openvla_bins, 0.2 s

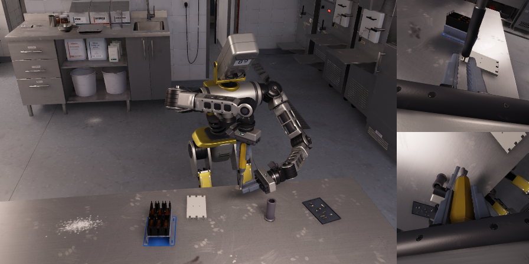R 176 91 1463, -1 87 49, -82 -28 50, 28. L 187 235 1548, -93 34 -13, -29 -47 83, 15. Base. Camera 1864, 0 -87 -49

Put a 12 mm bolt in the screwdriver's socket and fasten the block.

125 125 125 128 128 128 0 135 126 129 129 128 128 34 128 128 128
